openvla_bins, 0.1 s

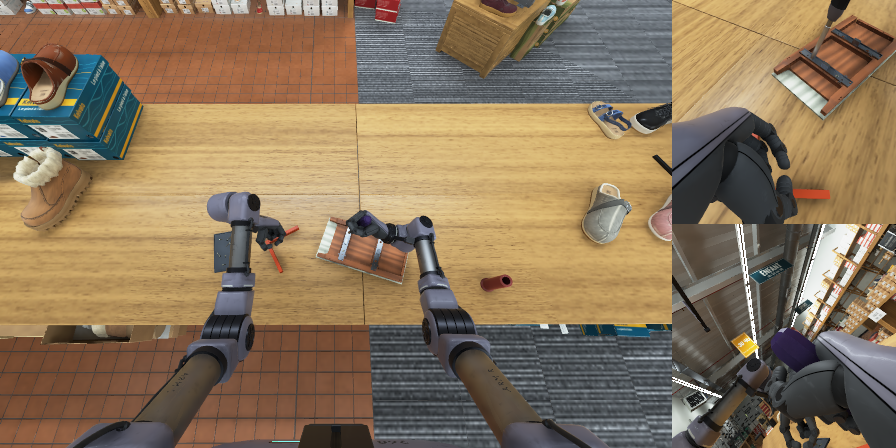R 26 25 712, -87 38 -32, -40 -92 -3, 0, tips 35 64 103, 21 39 66, 5 38 66, -11 33 62, -26 31 60. L -209 76 817, 5 85 53, -58 46 -67, 0, tips 16 -36 108, 22 -57 110, 5 -43 74, -11 -40 66, -27 -37 59. Base. Head 0 69. Camera 1645, 0 -36 -93

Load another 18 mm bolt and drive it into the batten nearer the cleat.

130 129 127 131 123 128 0 128 128 128 128 128 128 128 128 128 128 128 128 128 128 128 110 129 133 145 130 132 0 128 128 128 128 128 128 128 128 128 128 128 128 128 128 128 128 128 128 128 128
